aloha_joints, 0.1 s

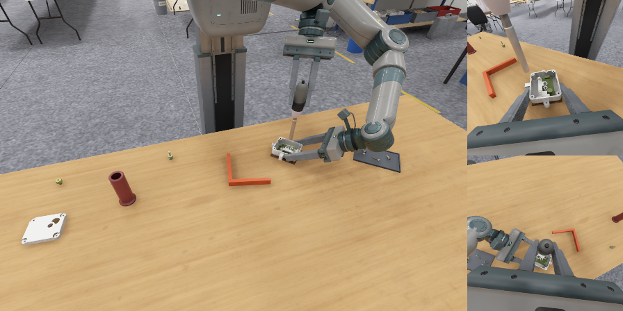R joints 98 -1 -104 111 -105 98 -37, 525 51 234, 43 -26 -87, -51 -86 0, 33. L joints 61 28 -88 68 126 -82 70, 509 81 27, -61 -56 -57, -68 74 0, 74. Torso joints 741. Base. Camera 1032 -314 589, -69 23 -69, 32 95 0
[1.061, 0.495, -1.542, 1.190, 2.194, -1.427, 1.227, 0.58, 1.718, -0.019, -1.809, 1.939, -1.836, 1.713, -0.652, 0.26, 0.741, 0.000, 0.000, 0.000]

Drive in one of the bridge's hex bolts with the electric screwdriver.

[1.062, 0.494, -1.542, 1.189, 2.195, -1.428, 1.229, 0.51, 1.677, -0.079, -1.838, 1.875, -1.876, 1.693, -0.656, 0.00, 0.741, 0.000, 0.000, 0.000]
